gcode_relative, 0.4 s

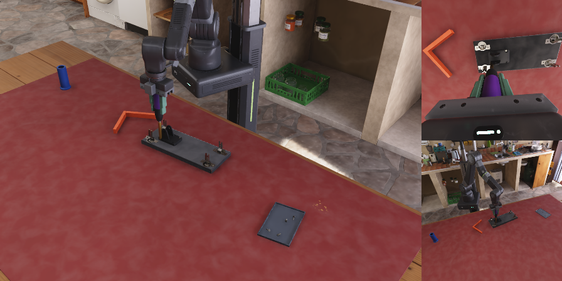R 439 354 150, 1 0 -100, -44 90 -1, 30. Base. Camera 938 1596 971, -40 -70 -59, -87 50 0

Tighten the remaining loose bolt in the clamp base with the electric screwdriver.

G91 G1 X0.0 Y0.0 Z0.0 A0.0 B0.0 C0.0 S0.4
